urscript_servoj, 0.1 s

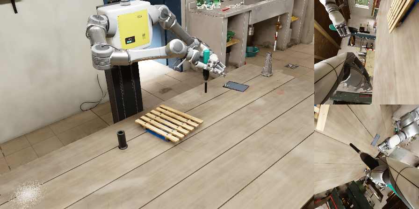R joints 74 42 -74 102 51 -29 -70, 754 55 320, 90 35 -25, -43 76 -49, 0, tips 25 83 120, 25 78 90, 5 49 78, -12 46 76. L joints 7 45 -31 123 -9 -46 7, 617 286 174, 70 33 -64, -62 72 -32, 0, tips 19 -44 122, 20 -57 122, 7 -49 67, -11 -47 60. Torso joints 747. Base. Camera 1603 -912 876, -71 50 -50, 61 79 -7
servoj([1.2830, 0.7244, -1.2887, 1.7827, 0.8852, -0.5116, -1.2215]) # right
rq_move(255) # right
set_thumb([0.025, 0.083, 0.120]) # right
set_index([0.025, 0.078, 0.090]) # right
set_middle([0.005, 0.049, 0.078]) # right
set_ring([-0.012, 0.046, 0.076]) # right
servoj([0.1246, 0.7789, -0.5336, 2.1508, -0.1645, -0.7971, 0.1136]) # left
rq_move(255) # left
set_thumb([0.019, -0.044, 0.122]) # left
set_index([0.020, -0.057, 0.122]) # left
set_middle([0.007, -0.049, 0.067]) # left
set_ring([-0.011, -0.047, 0.060]) # left
set_torso([0.747])
set_base([0.000, 0.000, 0.0000])

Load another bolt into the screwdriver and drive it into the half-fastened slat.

servoj([1.3481, 0.7045, -1.3093, 1.7539, 0.9738, -0.5006, -1.2554]) # right
set_thumb([0.028, 0.096, 0.109]) # right
set_index([0.025, 0.075, 0.088]) # right
set_middle([0.006, 0.049, 0.074]) # right
set_ring([-0.012, 0.047, 0.073]) # right
servoj([0.1641, 0.7825, -0.5880, 2.0959, -0.1986, -0.6776, 0.0439]) # left
set_thumb([0.018, -0.052, 0.119]) # left
set_index([0.021, -0.050, 0.119]) # left
set_middle([0.007, -0.048, 0.068]) # left
